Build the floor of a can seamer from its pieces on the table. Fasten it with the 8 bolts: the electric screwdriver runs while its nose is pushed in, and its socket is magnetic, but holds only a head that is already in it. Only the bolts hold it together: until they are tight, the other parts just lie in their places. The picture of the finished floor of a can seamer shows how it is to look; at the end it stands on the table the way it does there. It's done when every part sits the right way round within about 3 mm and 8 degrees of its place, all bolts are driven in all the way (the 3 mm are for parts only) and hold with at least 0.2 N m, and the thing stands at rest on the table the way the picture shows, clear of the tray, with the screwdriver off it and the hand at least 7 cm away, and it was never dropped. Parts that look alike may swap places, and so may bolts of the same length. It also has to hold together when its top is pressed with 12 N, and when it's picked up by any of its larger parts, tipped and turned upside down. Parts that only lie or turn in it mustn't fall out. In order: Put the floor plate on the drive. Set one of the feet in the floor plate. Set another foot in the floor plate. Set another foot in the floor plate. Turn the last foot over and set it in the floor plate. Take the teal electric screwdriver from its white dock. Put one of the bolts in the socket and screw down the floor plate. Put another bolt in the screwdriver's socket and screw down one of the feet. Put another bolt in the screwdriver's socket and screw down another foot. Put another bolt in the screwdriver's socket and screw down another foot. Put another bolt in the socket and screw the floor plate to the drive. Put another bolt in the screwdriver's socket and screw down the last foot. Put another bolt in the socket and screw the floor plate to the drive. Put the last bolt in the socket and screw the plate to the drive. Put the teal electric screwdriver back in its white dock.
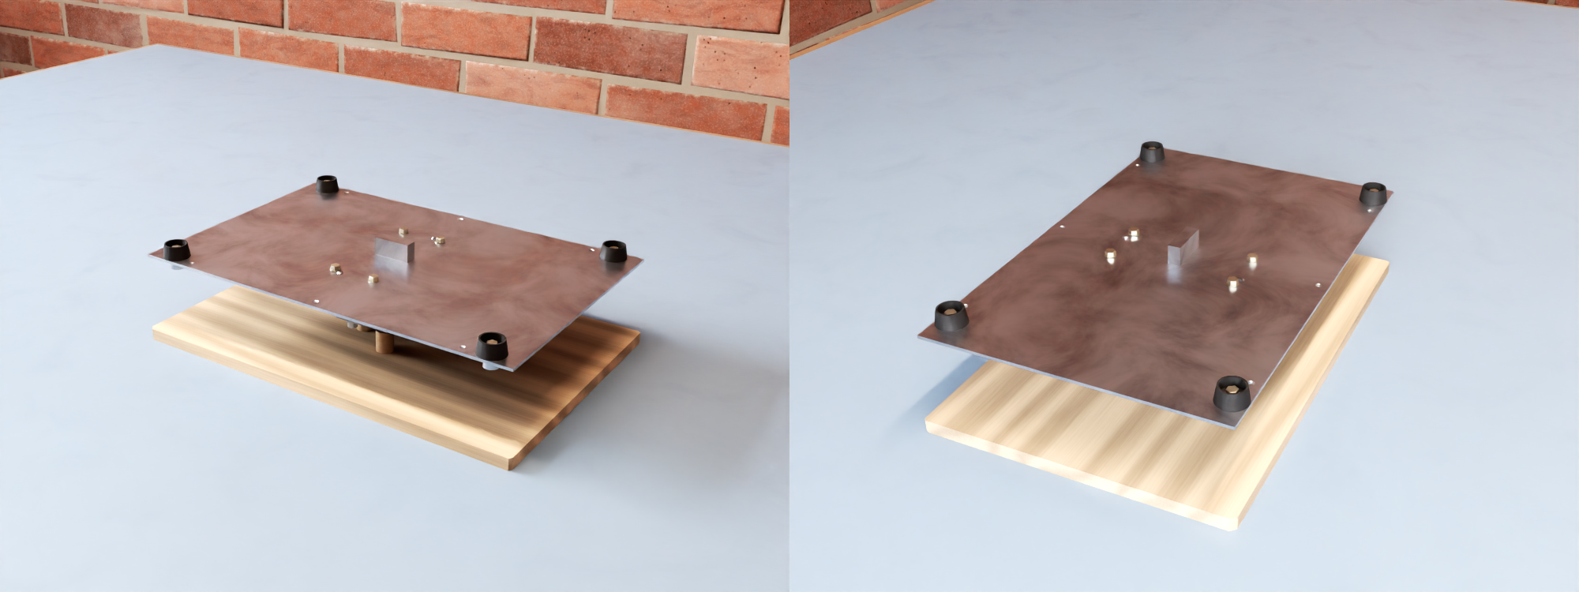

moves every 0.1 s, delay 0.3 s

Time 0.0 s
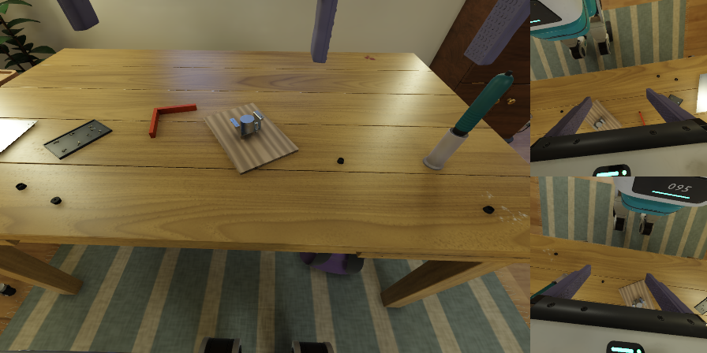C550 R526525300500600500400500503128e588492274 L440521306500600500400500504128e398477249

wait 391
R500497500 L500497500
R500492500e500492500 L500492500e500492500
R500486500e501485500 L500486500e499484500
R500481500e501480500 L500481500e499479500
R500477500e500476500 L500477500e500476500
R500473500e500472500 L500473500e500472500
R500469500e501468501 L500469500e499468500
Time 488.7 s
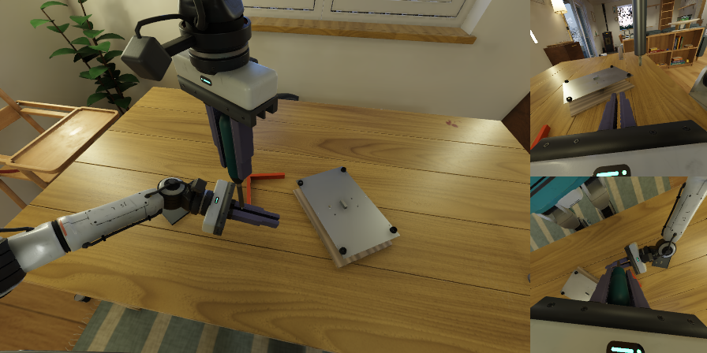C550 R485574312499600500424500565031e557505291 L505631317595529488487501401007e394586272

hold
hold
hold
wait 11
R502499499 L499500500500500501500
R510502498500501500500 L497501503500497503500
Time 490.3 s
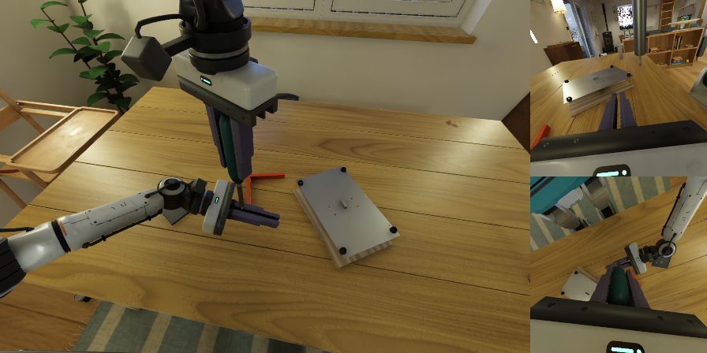C550 R485574312499600500424500565031e557505291 L505631317595529488487501401007e394586272

R519505496500502500500 L493502507501494506500
R531507494500503500500 L490502509501492510500
R539509493500504500500e538498494 L487502511500489513500
R543512493500504500500 L485503513499488514500
R543513492499504499500 L484503513499488514500
R543514492499504499500 L484503513499488514500
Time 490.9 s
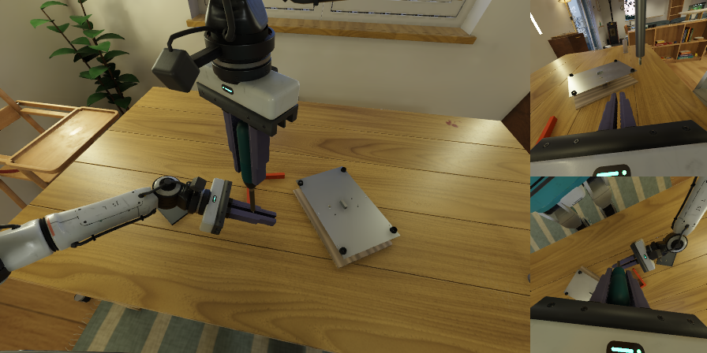C550 R495577310499600500427499568031e570505289 L502632320592540497497501400007e388579273

R544513492500504499500 L484502513498487513500
R544512492500504500500e539505483 L483502512497487513500
R544512492499505500500 L483502511496488514500e504461518
R543513492499505499500 L483502512495488514500
R541515494500504499500 L483503513495487513500
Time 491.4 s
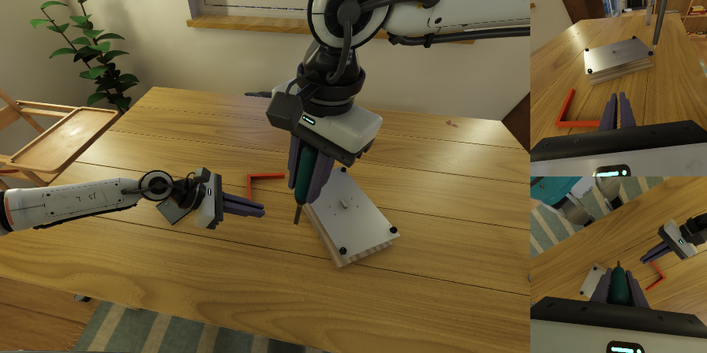C550 R516584306499600501432499573031e588508285 L494633326578560515518501402007e383565277

R535515495 L482503512494487513500
R529514496499502500500 L482503511494487513500
R522514499 L482502511494487513500
R515513501 L482502510493487513500
R507507500500500499500 L483501510492487512500
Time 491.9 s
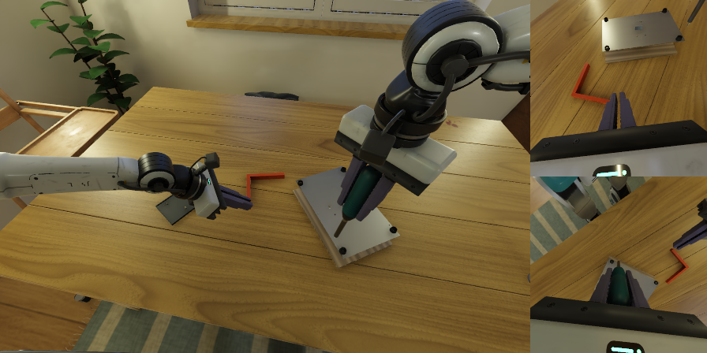C550 R539592303499600501437499578031e608513274 L485634333556579525540500408007e386551284

R502501500 L483501510492487511500
L483501509491487511500
L484500509491487510500e518490512
L485500508492487509500
L484500507492486508500
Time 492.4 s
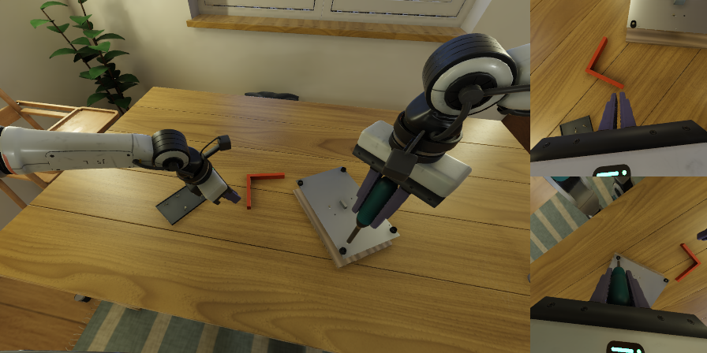C550 R546598302500600500438500579031e613518270 L475635339531592524561500421007e392546290

L485501506492484507500
L487500507493483505500
L489500505494483504500
L490500504494483504500
L491500504494483503500
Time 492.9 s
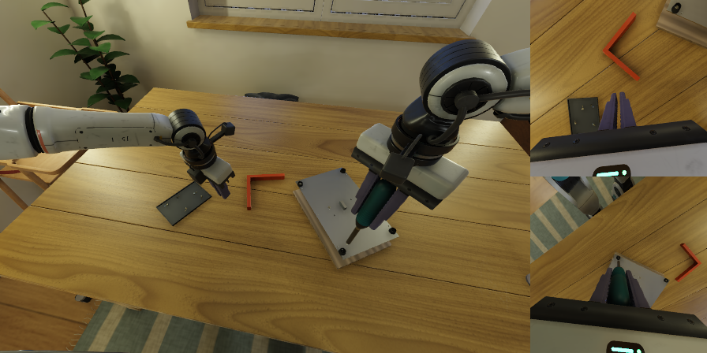C550 R546599302500600500438500579031e613518271 L467637343510599514580500440007e401544295

L491500505495483502500
L491501504496482502500
L492500504496482501500
L493500504496482501500
L494500504497482500500
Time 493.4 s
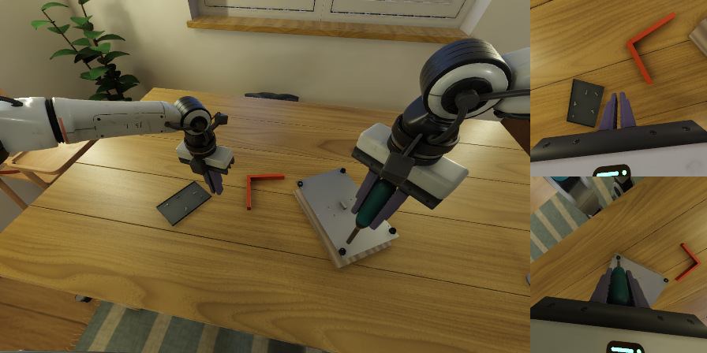C550 R546599302500600500438500579031e613518271 L461636346501600504595500469007e406545297

L494500504497482500500
L494499504497482500500
L495500504498482500500
L495500503498481500500
L495500503498481500500
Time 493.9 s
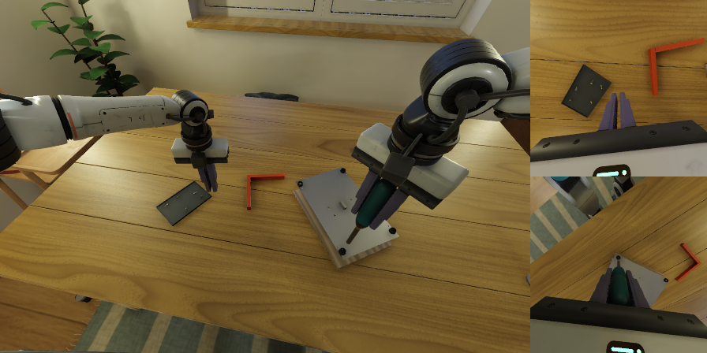C550 R546599302500600500438500579031e613518271 L457637348500600497600500504007e408546298

L496500503499482499500
L496500504499482499500e498497500
Re500499498 L495499504499482500500
L496498504499482500500
L496499504500481499500
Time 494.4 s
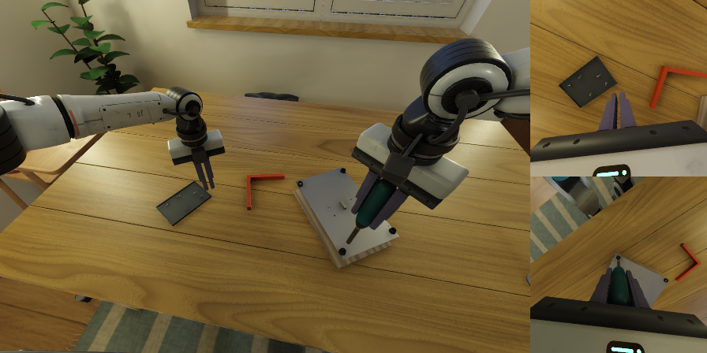C550 R546599302500600500438500579031e613518271 L455637350503600494592500538007e408547298

L495502502500481500500
L496500503500482500500
L496499503500482500500
L496500504500481500500
L497500504500481500500
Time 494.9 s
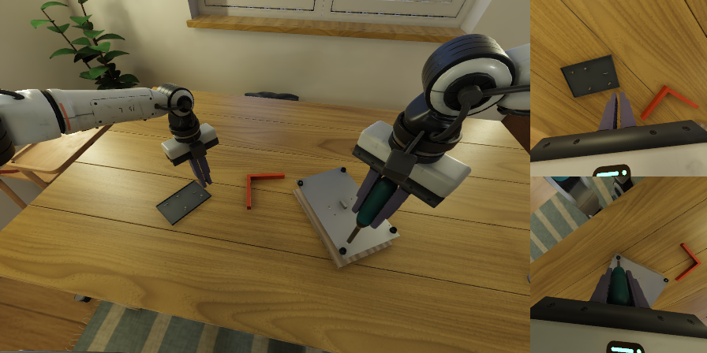C550 R546598302500600500438500579031e613517270 L452635352506600494571500571007e407544298

L497500503500482500500
L497500503500482500500
L496500503500482500500
L496500503500481500500
L496500503500481500500
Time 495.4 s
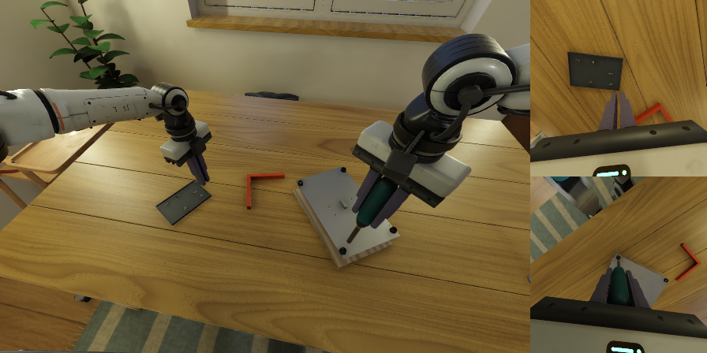C550 R546598302500600500438500579031e612517270 L451635354507600496545500589007e405544297

L496500504500482500500
L496501504500482500500
L496501504500481500500
L496501503500481500500
L496502503500482500500
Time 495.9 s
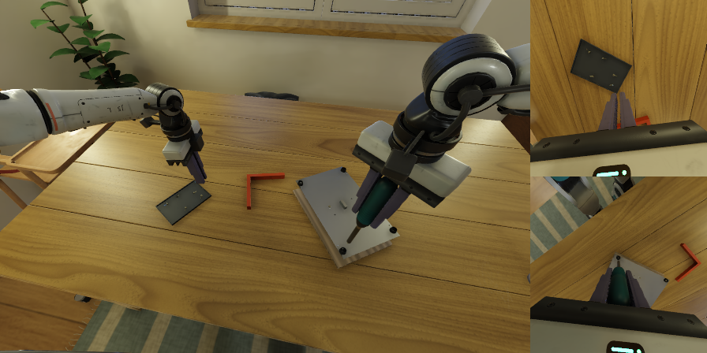C550 R546598302500600500438500579031e613517270 L448635356508600499511500599007e404544297

L496503503500482500500
L496503503500482500500
L496503503500482500500
L496503503500482500500
L496504503500482500500
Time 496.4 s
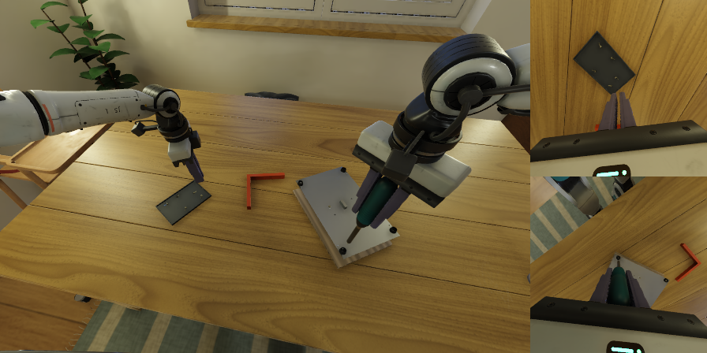C550 R546598302500600500438500579031e613517270 L446636358508600502476500597007e403544296

L496507503500481500500
L496510503500483500500
L498515502500488500500
L500517501500493500500
L500511501
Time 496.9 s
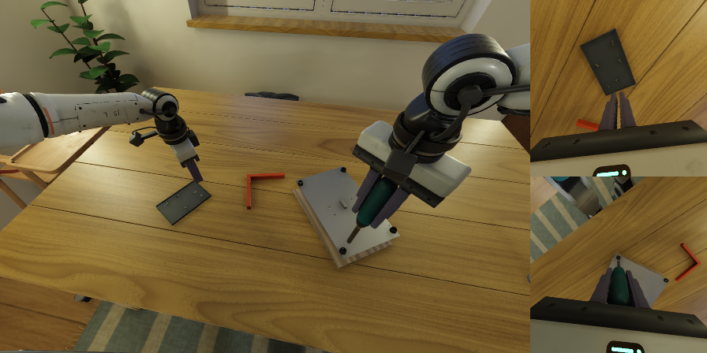C550 R546598302500600500438500579031e613517270 L444639360507600505441500581007e403545296

hold
hold
hold
hold
hold
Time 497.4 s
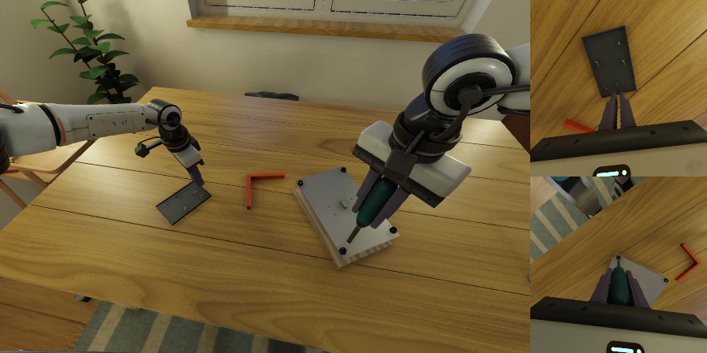C550 R546598302500600500438500579031e613517270 L443645360506600506434500575007e405547297

hold
hold
hold
hold
hold
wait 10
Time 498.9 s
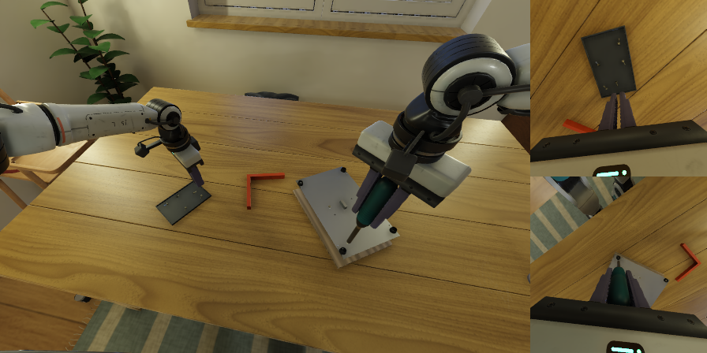C550 R546598302500600500438500579031e613517270 L443645361506600506434500575007e404547297

hold
hold
hold
hold
hold
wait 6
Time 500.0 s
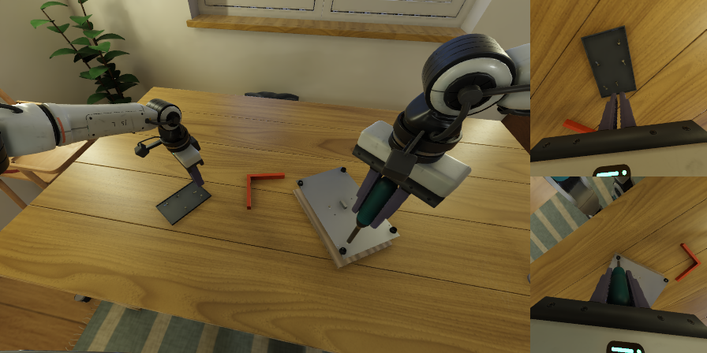C550 R546598302500600500438500579031e613517270 L443645360506600506434500575007e404547297

hold
hold
hold
hold
hold
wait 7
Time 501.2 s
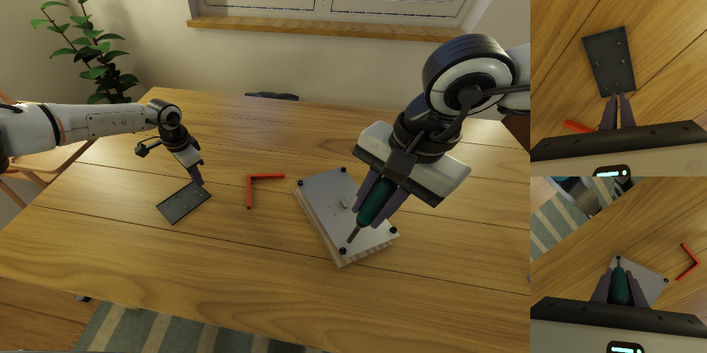C550 R546598302500600500438500579031e613517270 L443645360506600506434500575007e404547297

hold
hold
hold
hold
hold
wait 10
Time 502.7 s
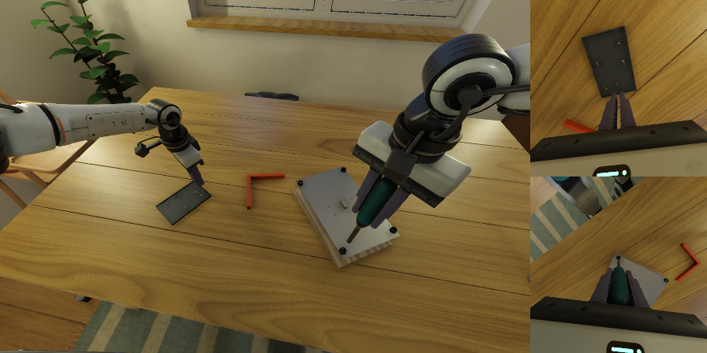C550 R546598302500600500438500579031e613517270 L443645360506600506434500575007e404547297

hold
hold
hold
hold
hold
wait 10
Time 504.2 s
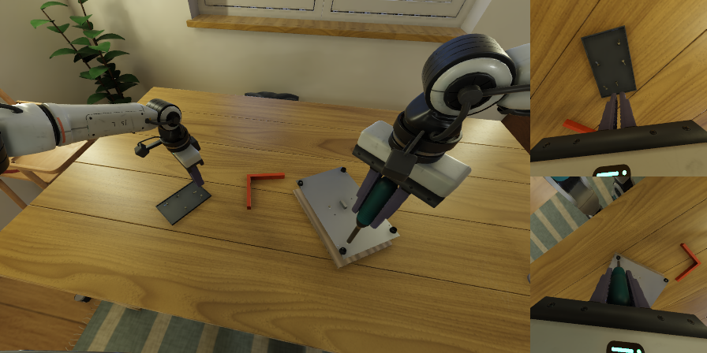C550 R546598302500600500438500579031e613517270 L443645360506600506434500575007e404547297

hold
hold
hold
hold
hold
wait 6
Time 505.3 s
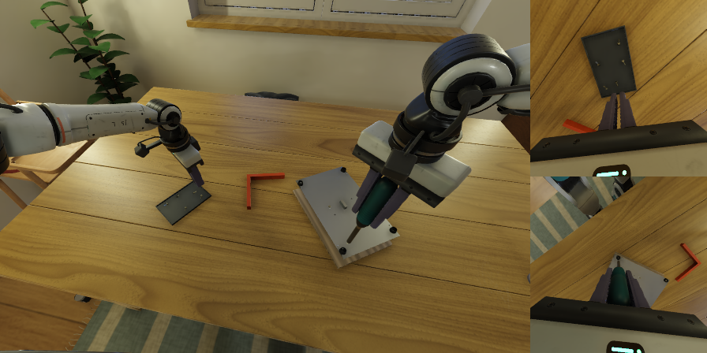C550 R546598302500600500438500579031e613517270 L443645360506600506434500575007e404547297

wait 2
R499505499 L497505498500500501500
R497513498 L494512495
R497515498 L493515494499500501500
R498510498 L495513496
R499506499 L498511498
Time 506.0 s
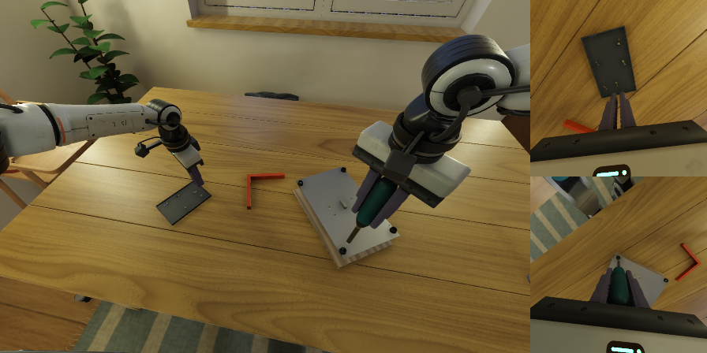C550 R545598302500600500438500579031e612517271 L443645360506600506434499575007e404548297

R499504500 L499509499500500500493
R500503500
R500503500 L501502500
R500503500
R500502500
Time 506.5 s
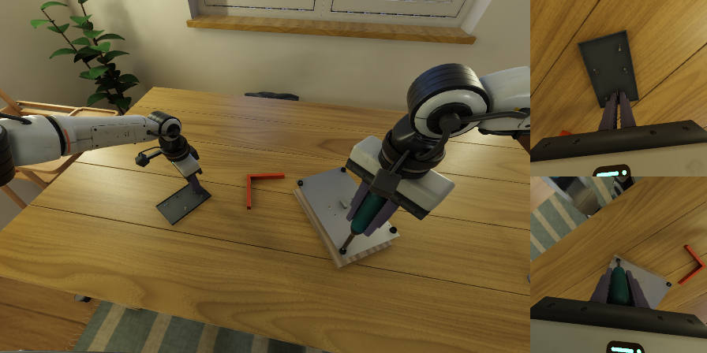C550 R544604301500600500438500579031e612519273 L440652358505600505434500575007e404551296

R500502500 L500502499
R500503500
hold
R500503500
hold
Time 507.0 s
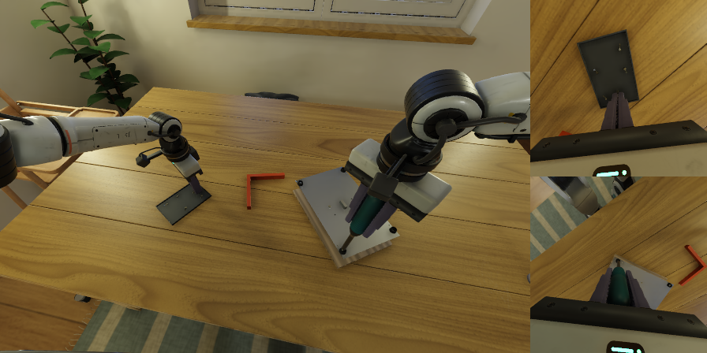C550 R544606302500600500438500579031e612520273 L441652359505600505434500575001e405551296

hold
hold
R501502500
hold
hold
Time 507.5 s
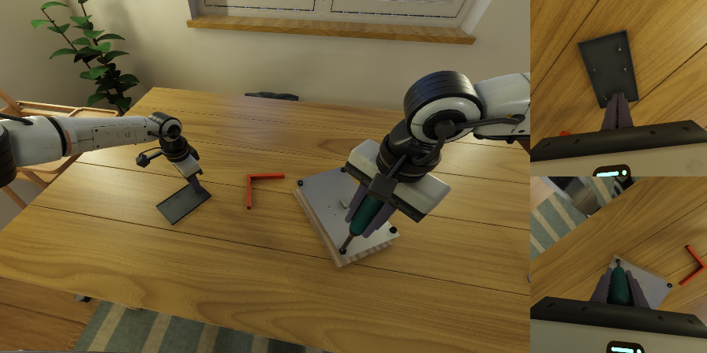C550 R544606302499600500438500579031e612520273 L441652359505600505434499575001e405551296

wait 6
R501502499
R502500498
hold
R502501499
R502501500
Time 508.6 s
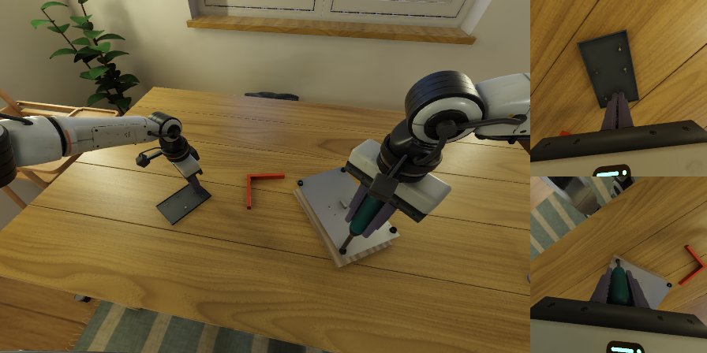C550 R544606302499600500438499579031e612520273 L441652359505600505434500575001e405551296

R501502501
hold
R500501501
R499501500
hold
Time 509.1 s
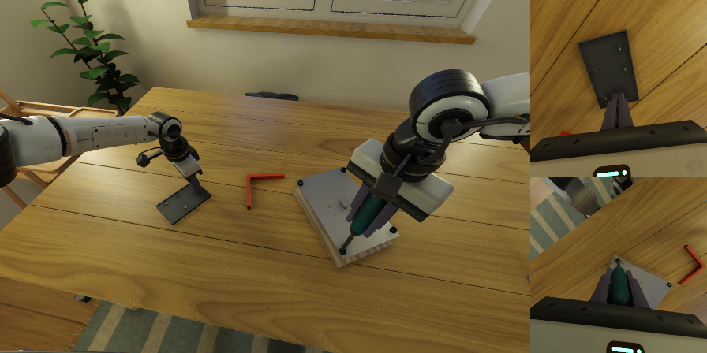C550 R545606302499600500438499579031e612520272 L441652359505600505434500575001e405551296

R499502499
R500502499
R500502498
R501502498
hold
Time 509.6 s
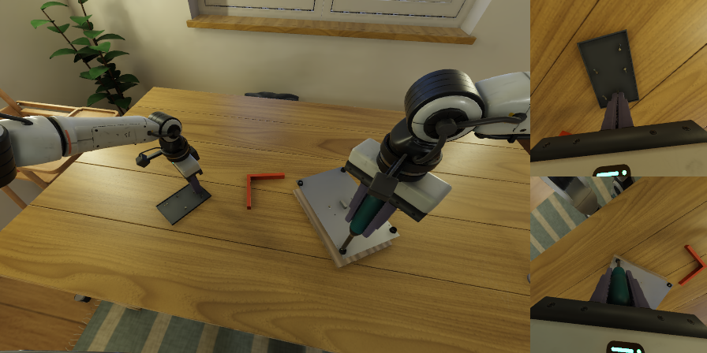C550 R544605302500600500438500579031e612520273 L441652359505600505434500575001e405551296

R500502500
R500503500
hold
R500503499
hold
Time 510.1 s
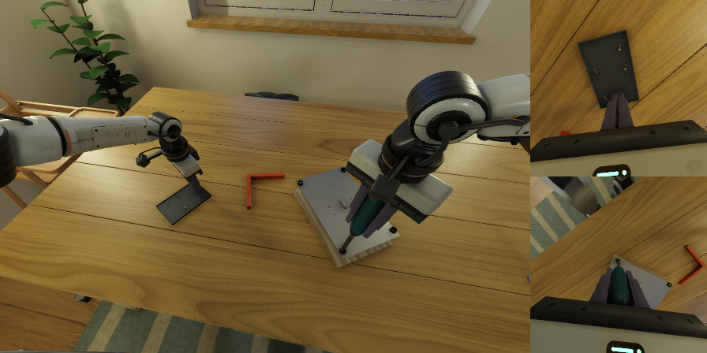C550 R544606301499600501438499579031e612520273 L441652359505600505434500575001e404551296

hold
hold
hold
hold
hold
